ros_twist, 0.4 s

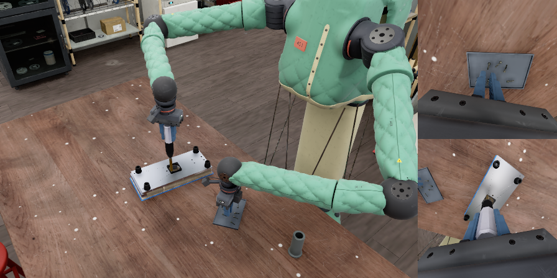R 730 -146 229, 0 0 -100, 58 -82 0, 29. L 675 149 37, 0 0 -100, -91 -42 0, 10. Base. Camera 1261 790 1061, -48 -62 -62, -79 61 0

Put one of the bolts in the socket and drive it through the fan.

right_twist: {linear: {x: 0.003, y: 0.003, z: -0.002}, angular: {x: 0.00, y: 0.00, z: 0.00}}
right_gripper: {position: 0.019}
left_twist: {linear: {x: 0.000, y: 0.000, z: 0.000}, angular: {x: 0.00, y: 0.00, z: 0.00}}
left_gripper: {position: 0.010}
cmd_vel: {linear: {x: 0.000, y: 0.000}, angular: {z: 0.000}}
